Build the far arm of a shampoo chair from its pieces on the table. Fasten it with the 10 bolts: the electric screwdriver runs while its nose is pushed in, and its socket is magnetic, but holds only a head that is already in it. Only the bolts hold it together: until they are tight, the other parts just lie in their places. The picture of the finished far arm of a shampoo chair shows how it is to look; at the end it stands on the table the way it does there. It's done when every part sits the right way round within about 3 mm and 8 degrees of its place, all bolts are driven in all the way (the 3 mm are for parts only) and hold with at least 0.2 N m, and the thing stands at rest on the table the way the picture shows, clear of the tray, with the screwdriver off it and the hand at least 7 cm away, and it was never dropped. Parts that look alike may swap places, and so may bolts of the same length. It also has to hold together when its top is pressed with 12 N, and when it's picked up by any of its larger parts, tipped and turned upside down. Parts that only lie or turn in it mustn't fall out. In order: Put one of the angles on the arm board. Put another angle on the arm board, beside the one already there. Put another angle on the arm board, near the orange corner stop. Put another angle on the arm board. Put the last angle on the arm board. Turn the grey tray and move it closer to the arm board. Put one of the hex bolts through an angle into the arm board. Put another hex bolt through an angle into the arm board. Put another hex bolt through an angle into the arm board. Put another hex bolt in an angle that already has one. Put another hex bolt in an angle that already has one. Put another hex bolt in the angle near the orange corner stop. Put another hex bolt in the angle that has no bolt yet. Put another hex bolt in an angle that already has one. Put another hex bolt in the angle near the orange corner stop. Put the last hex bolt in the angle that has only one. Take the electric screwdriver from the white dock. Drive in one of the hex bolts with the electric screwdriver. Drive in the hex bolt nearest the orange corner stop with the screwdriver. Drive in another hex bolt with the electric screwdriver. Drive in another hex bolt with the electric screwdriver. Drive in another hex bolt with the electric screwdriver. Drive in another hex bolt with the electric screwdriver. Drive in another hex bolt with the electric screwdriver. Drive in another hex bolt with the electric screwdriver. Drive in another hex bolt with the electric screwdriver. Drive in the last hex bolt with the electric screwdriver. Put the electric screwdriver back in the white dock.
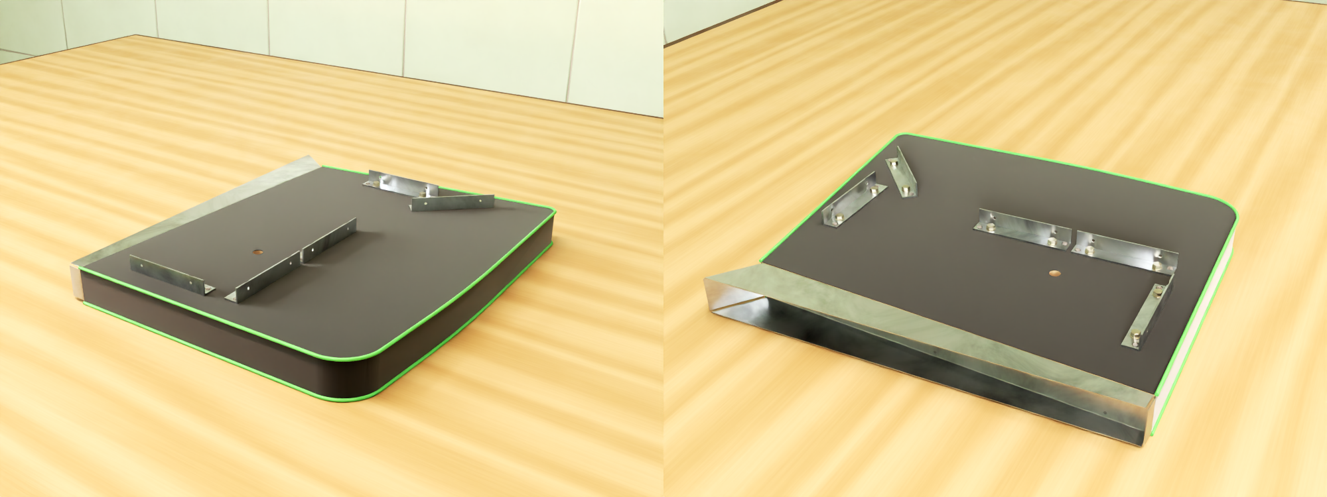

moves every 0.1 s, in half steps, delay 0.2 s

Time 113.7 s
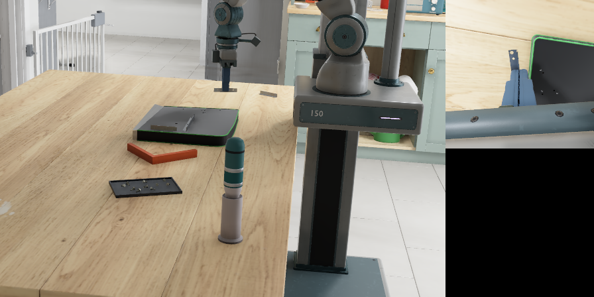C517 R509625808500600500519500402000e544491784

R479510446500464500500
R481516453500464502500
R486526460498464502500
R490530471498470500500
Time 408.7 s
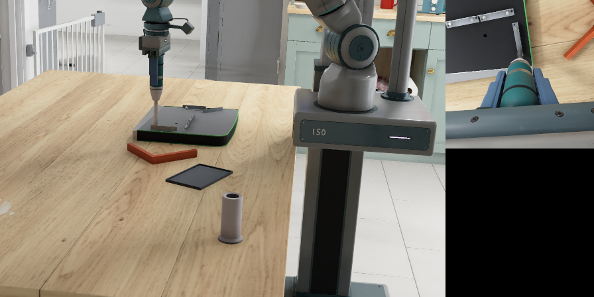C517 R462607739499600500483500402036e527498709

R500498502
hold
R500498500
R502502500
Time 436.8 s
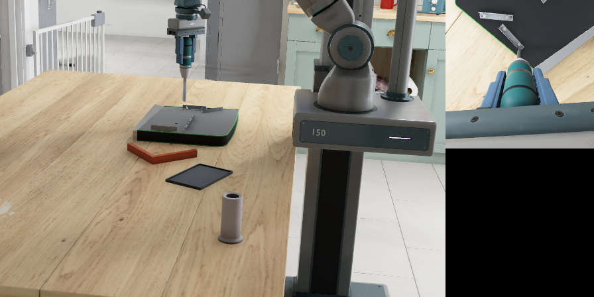C517 R478603799499600500431499427036e524503738

R508512489
R507506495
R504504499
R500504498
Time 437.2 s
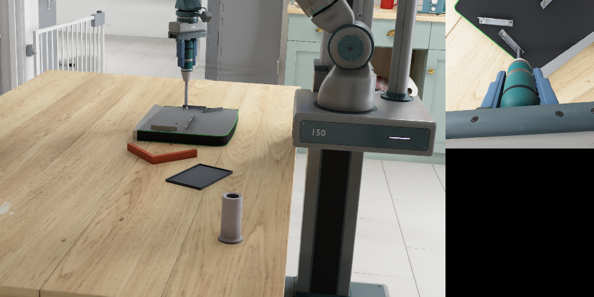C517 R480605797500600499431500427036e523503738

R500504500
R500502500
hold
R500500498
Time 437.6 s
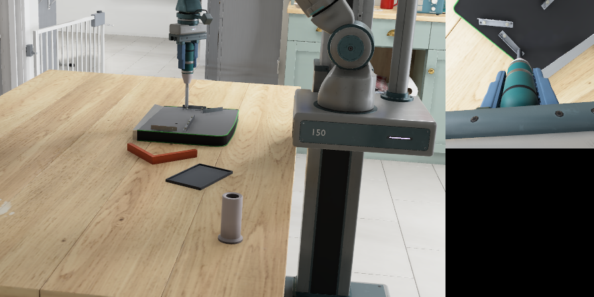C517 R480607797500600499431500427036e523503738

hold
hold
R502498500
hold
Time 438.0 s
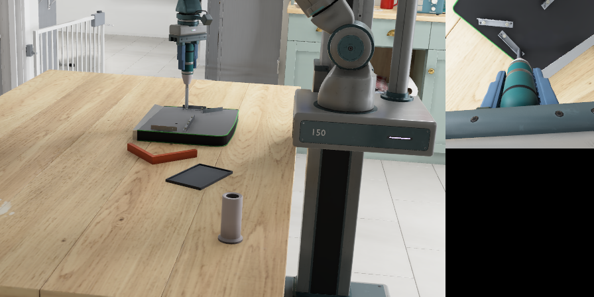C517 R480607797500600499431500427036e523503738

hold
R500502502
R497506504
R497508504
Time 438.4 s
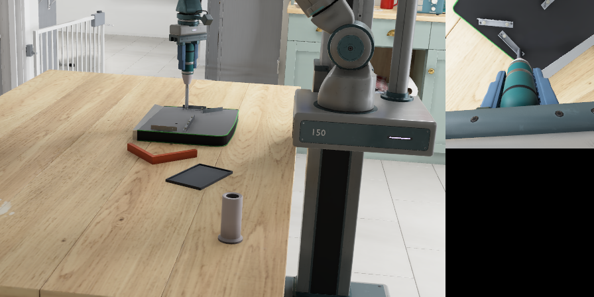C517 R480607797500600499431499427036e523503738

R498510502
R500510502
R500510502
hold
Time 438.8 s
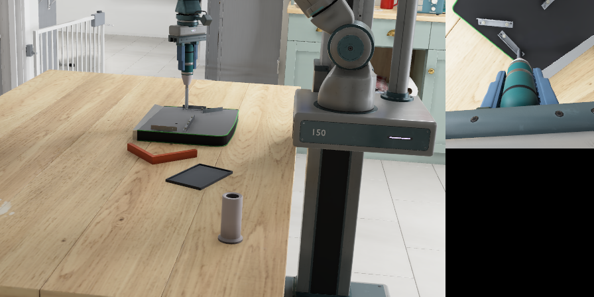C517 R480608797500600498431499427036e522504739

R498508502
hold
hold
R500510502
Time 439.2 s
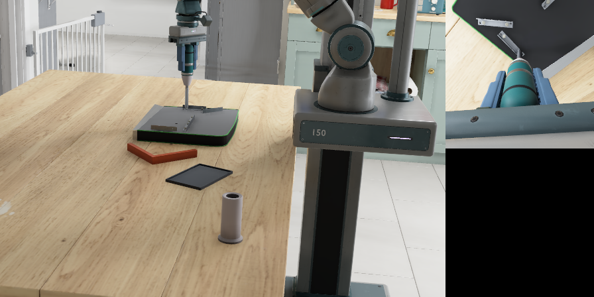C517 R480608797500600498431499427036e522504739

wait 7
R498512502
hold
hold
hold
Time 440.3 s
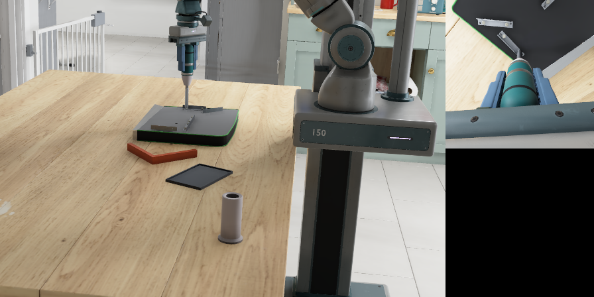C517 R480608797500600498431499427036e522504739

R500512502
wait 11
Re502500509
hold
hold
